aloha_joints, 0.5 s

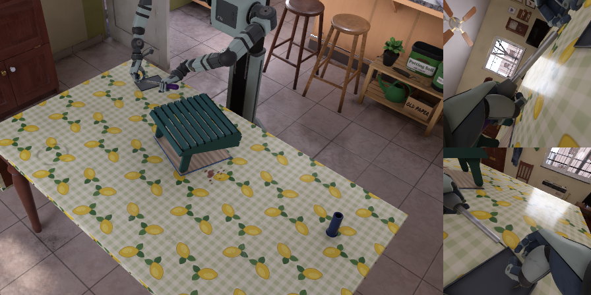R joints 105 31 10 87 -21 -2 -22, 543 -214 39, -14 47 -87, 99 11 -10, 3, tips 14 28 90, 15 51 92, 5 36 62, -8 34 55. L joints 71 3 61 83 0 83 -75, 555 -40 48, 55 19 -81, -83 15 -53, 0, tips 30 -53 87, 17 -30 59, 5 -29 58, -8 -27 54. Torso joints 740. Base. Camera 1823 1338 1449, -58 -44 -69, -65 75 7
[1.233, 0.052, 1.072, 1.441, 0.003, 1.452, -1.312, 0.00, 0.030, -0.053, 0.087, 0.017, -0.030, 0.059, 0.005, -0.029, 0.058, -0.008, -0.027, 0.054, 1.824, 0.541, 0.178, 1.520, -0.370, -0.032, -0.387, 0.04, 0.014, 0.028, 0.090, 0.015, 0.051, 0.092, 0.005, 0.036, 0.062, -0.008, 0.034, 0.055, 0.740, 0.000, 0.000, 0.000]

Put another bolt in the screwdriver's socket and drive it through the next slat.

[1.288, 0.136, 1.043, 1.558, 0.006, 1.469, -1.305, 0.00, 0.029, -0.054, 0.086, 0.018, -0.038, 0.048, 0.004, -0.038, 0.050, -0.008, -0.035, 0.043, 1.825, 0.541, 0.178, 1.521, -0.370, -0.030, -0.387, 0.04, 0.014, 0.028, 0.091, 0.015, 0.051, 0.092, 0.005, 0.036, 0.061, -0.008, 0.034, 0.056, 0.740, 0.000, 0.000, 0.000]
